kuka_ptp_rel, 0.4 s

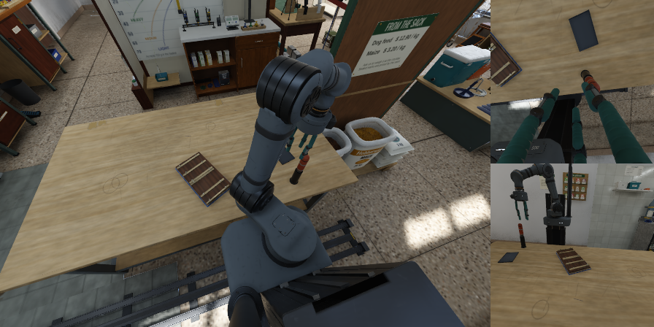R joints -27 87 9 107 -19 77 62, 357 -182 286, 2 4 -100, 57 -82 -2, 56. Torso joints 756. Base. Camera 8 149 818, 54 -16 -83, -29 -96 0

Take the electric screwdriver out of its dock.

PTP_REL {A1 4.10, A2 0.20, A3 4.61, A4 -2.86, A5 -0.54, A6 -3.44, A7 5.82}
